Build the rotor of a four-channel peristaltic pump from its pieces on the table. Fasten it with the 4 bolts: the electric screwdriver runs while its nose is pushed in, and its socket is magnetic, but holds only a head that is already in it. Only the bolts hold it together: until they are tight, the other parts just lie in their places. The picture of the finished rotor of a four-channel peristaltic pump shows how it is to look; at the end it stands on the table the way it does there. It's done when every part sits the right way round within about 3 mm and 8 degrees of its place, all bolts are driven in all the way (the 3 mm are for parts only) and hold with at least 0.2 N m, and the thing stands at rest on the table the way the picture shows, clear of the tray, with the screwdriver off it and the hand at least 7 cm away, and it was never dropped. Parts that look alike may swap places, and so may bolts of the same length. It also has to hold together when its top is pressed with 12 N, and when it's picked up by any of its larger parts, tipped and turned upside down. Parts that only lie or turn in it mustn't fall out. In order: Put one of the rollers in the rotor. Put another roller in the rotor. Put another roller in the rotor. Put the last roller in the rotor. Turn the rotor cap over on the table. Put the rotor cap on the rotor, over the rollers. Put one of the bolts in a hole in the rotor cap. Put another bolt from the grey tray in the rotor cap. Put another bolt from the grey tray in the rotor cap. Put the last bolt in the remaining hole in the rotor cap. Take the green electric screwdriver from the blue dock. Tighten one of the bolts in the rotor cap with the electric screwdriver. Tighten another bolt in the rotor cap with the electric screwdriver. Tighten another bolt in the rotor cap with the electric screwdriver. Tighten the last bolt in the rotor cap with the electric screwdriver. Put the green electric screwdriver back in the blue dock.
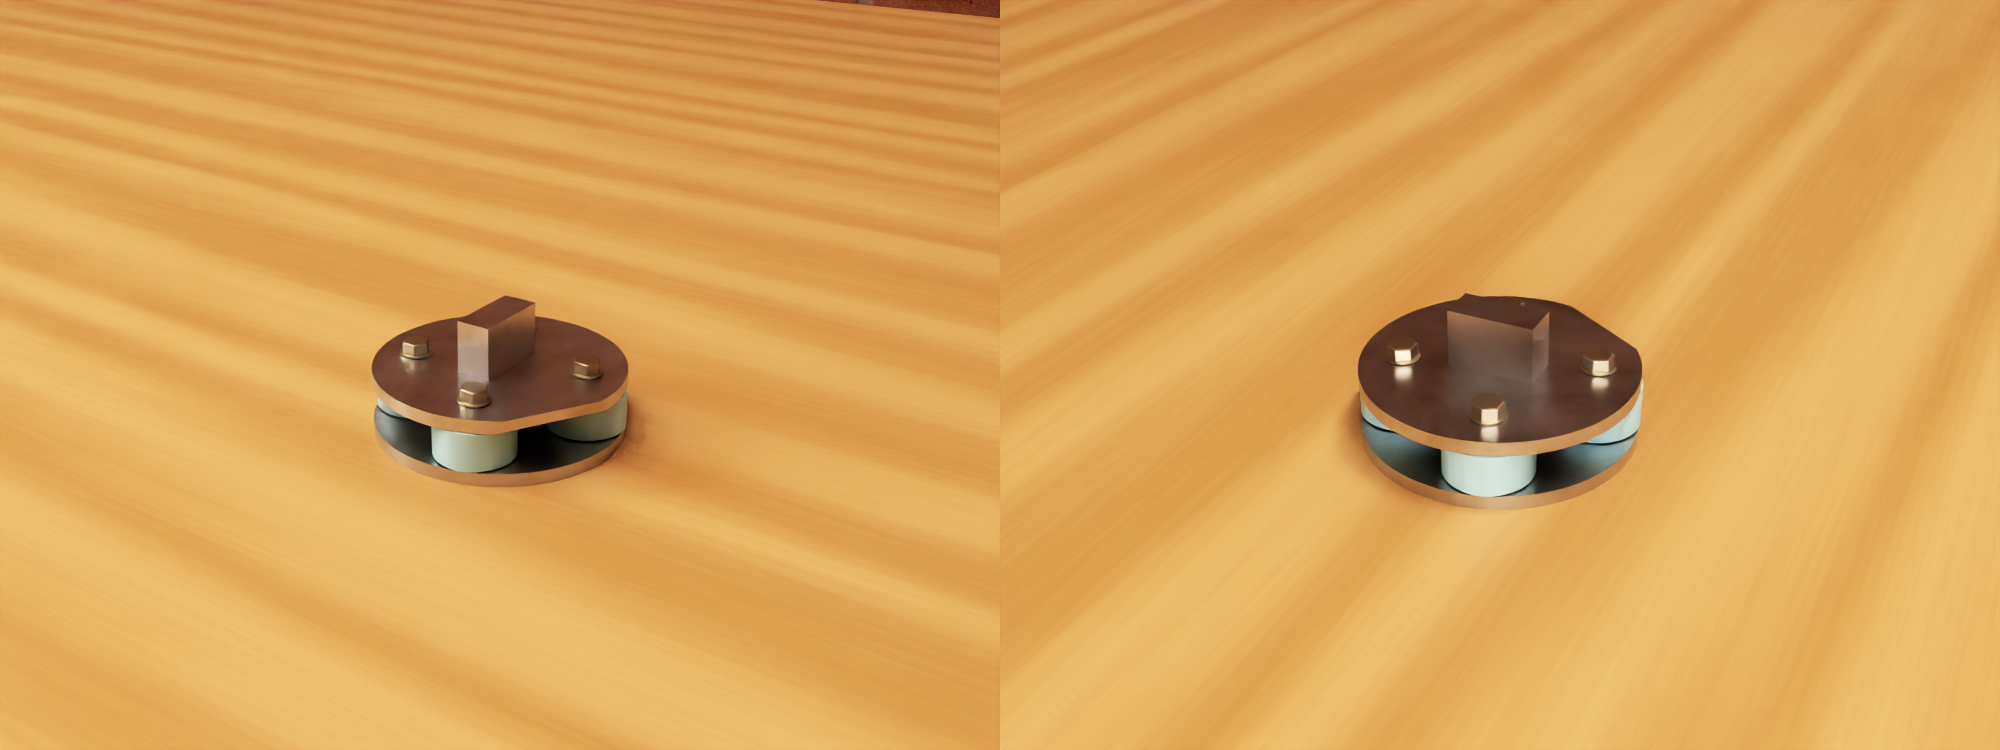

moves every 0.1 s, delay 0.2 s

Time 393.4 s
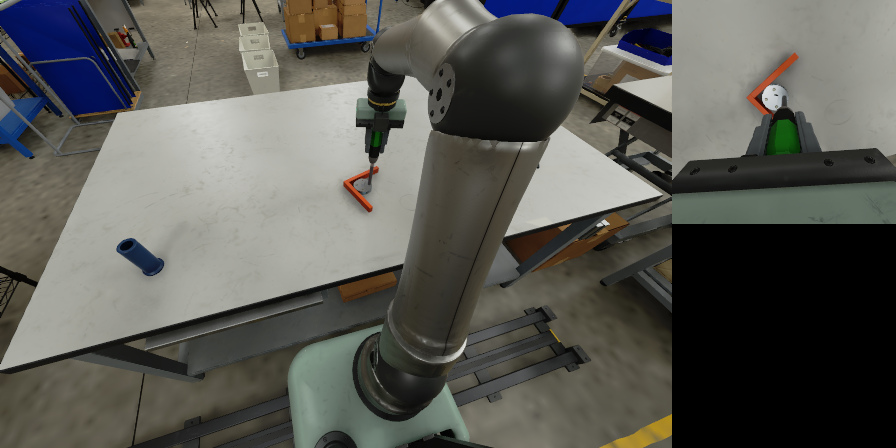C553 R526603393498600503600502495027e534522302

hold
hold
hold
hold
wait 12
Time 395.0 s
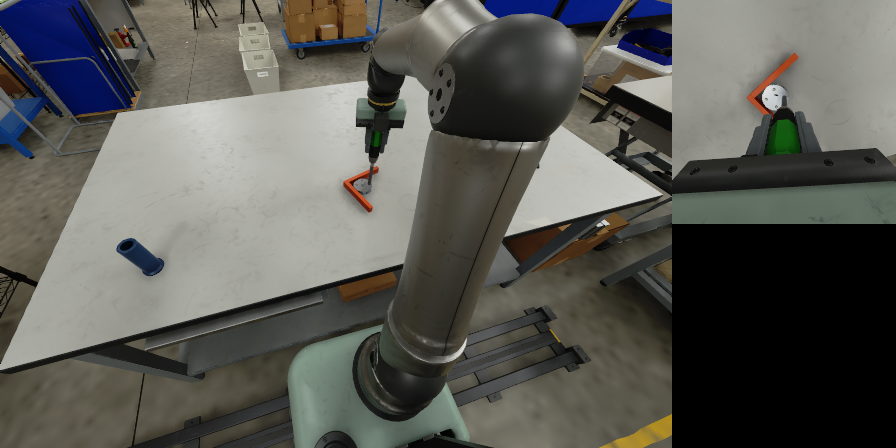C553 R526603393498600503600502495027e534522302

hold
hold
hold
hold
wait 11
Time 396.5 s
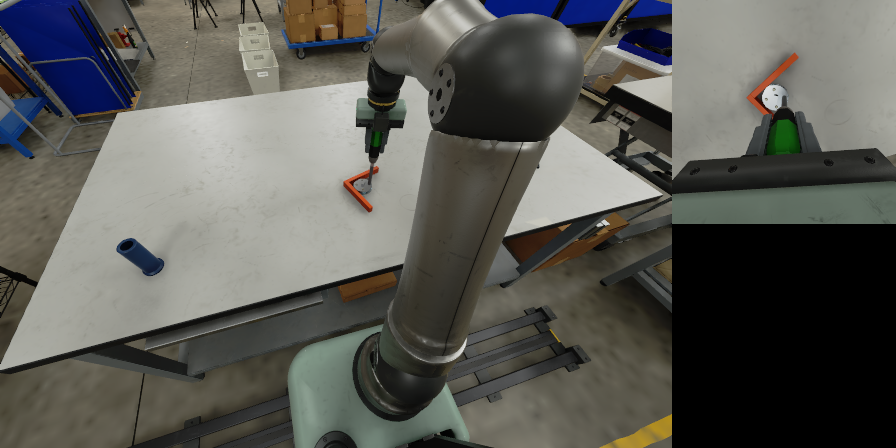C553 R526603393498600503600502495027e534522302

hold
hold
hold
hold
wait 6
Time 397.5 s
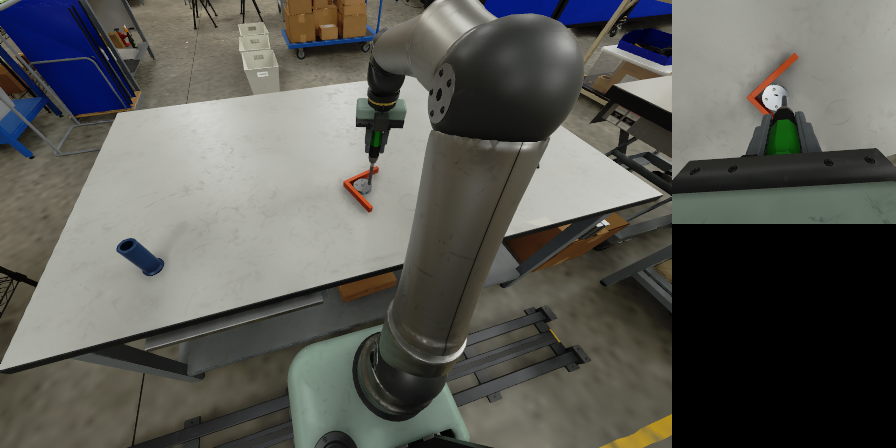C553 R526603393498600503600502495027e534522302

hold
hold
R501500500501500500500
R502500500
R503500501502500500500
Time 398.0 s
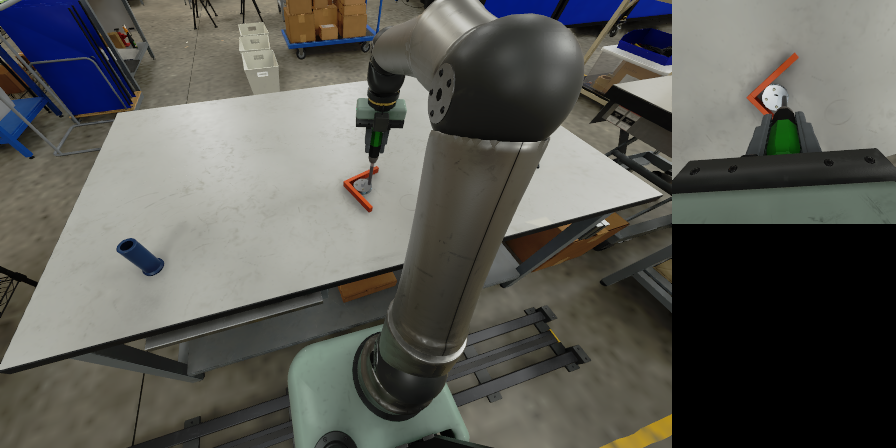C553 R526603393498600503600502495027e534522302

R504499502503500499500
R505499504
R503499504
R503500505
